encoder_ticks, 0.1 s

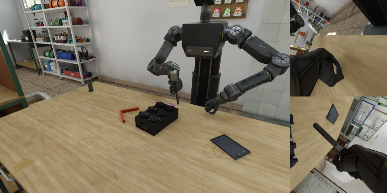R joints 39 17 -54 100 7 -44 -49, 606 38 217, 95 -8 -31, 5 99 -12, 0, tips 30 53 86, 17 30 59, 5 26 62, -7 23 59, -18 23 58. L joints 35 61 -70 105 95 -45 -93, 388 191 21, 27 -9 -96, 35 94 1, 0, tips 15 -34 90, 16 -46 91, 6 -37 56, -8 -35 50, -18 -34 45. Torso joints 752. Base. Camera 1338 426 577, -72 -55 -42, -59 81 -5
2491,2239,1431,3181,2131,1550,1488,0,30,53,86,17,30,59,5,26,62,-7,23,59,-18,23,58,2444,2739,1256,3239,3131,1533,993,0,15,-34,90,16,-46,91,6,-37,56,-8,-35,50,-18,-34,45,752,0,0,2048

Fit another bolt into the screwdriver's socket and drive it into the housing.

2530,2253,1404,3202,2295,1533,1468,0,29,55,85,17,37,46,5,40,49,-9,38,45,-19,34,36,2376,2749,1256,3310,2961,1740,1093,1,15,-35,89,16,-44,89,6,-37,56,-8,-35,50,-18,-34,46,752,0,0,2048
